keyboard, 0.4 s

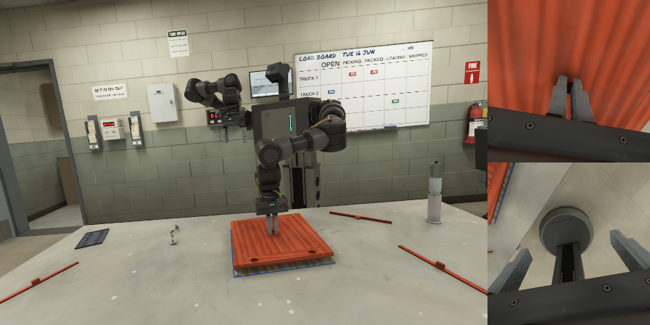R -49 74 1143, -1 100 0, -77 -1 64, 110. L 69 379 760, 0 100 1, -100 0 -9, 7. Base. Camera 428, -1 16 99, 100 9 0

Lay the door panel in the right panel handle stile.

L> d2 r1 w3 x7
